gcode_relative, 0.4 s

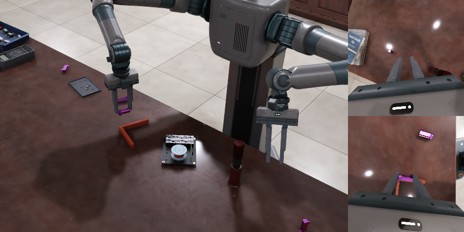R 601 -205 79, 0 0 -100, -91 41 0, 49. L 608 492 209, 33 28 -90, 42 -90 -12, 30. Base. Camera 1709 943 1217, -63 -50 -60, -63 77 2

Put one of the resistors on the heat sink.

T1 G91 G1 X-14.5 Y75.6 Z4.5 A-0.2 B-0.1 C15.8 S40.4
T2 G91 G1 X1.3 Y54.7 Z-53.0 A2.3 B-9.5 C13.3 S30.4
